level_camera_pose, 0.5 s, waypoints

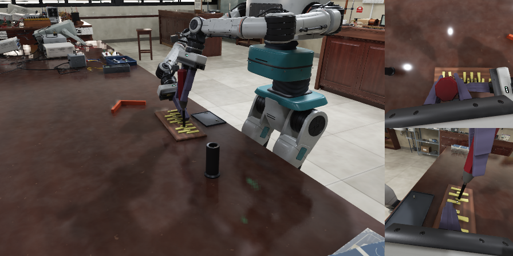R -27 454 1137, 40 58 -71, -87 0 -49, 0. L -43 344 1068, -27 95 -16, -52 -1 86, 33. Base. Camera 489, 0 40 91, 100 0 0
R493614534540558429413500451000 L489586517473595484448499586033 B500500500

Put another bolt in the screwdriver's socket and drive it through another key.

L489587517473595484448500586000
